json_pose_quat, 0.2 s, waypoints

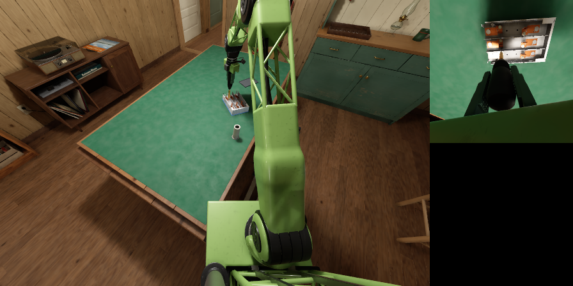R 980 87 172, 1 -1 -100, -86 -51 0, 37. Base. Head 0 54. Camera 13 195 773, 59 0 -81, 0 -100 0
{"arm": {"position": [0.980, 0.087, 0.172], "rotation": [0.003, 0.868, -0.497, 0.005], "gripper": 0.037}, "base": [0.000, 0.000, 0.000], "head": [-0.001, 0.944]}

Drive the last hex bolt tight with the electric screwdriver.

{"arm": {"position": [0.978, 0.088, 0.188], "rotation": [0.003, 0.868, -0.497, 0.004], "gripper": 0.000}}
